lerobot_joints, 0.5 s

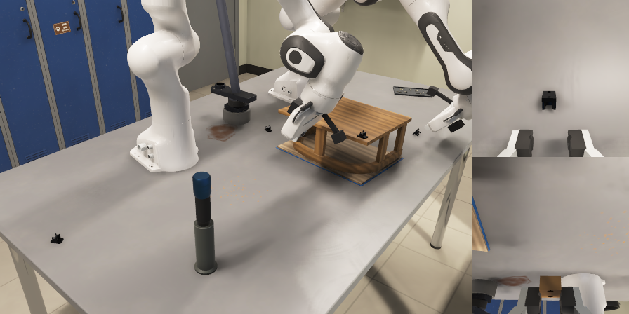R joints 17 2 2 145 7 56 10, 406 -223 144, -40 -4 -92, 8 -100 0, 14. L joints 19 50 -17 87 14 89 -5, 594 299 51, -69 2 -72, 3 100 0, 27. Camera 939 -1093 620, -58 67 -47, 76 65 0
{"right_j1.pos": 17.3, "right_j2.pos": 2.0, "right_j3.pos": 2.0, "right_j4.pos": 145.2, "right_j5.pos": 7.0, "right_j6.pos": 55.8, "right_j7.pos": 9.9, "right_grip.pos": 18, "left_j1.pos": 18.8, "left_j2.pos": 50.2, "left_j3.pos": -16.6, "left_j4.pos": 87.2, "left_j5.pos": 13.7, "left_j6.pos": 89.0, "left_j7.pos": -4.6, "left_grip.pos": 34}

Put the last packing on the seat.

{"right_j1.pos": 24.3, "right_j2.pos": -4.6, "right_j3.pos": 9.4, "right_j4.pos": 148.2, "right_j5.pos": 17.8, "right_j6.pos": 57.9, "right_j7.pos": 23.9, "right_grip.pos": 0, "left_j1.pos": 18.8, "left_j2.pos": 50.2, "left_j3.pos": -16.6, "left_j4.pos": 87.3, "left_j5.pos": 13.7, "left_j6.pos": 88.9, "left_j7.pos": -4.6, "left_grip.pos": 34}
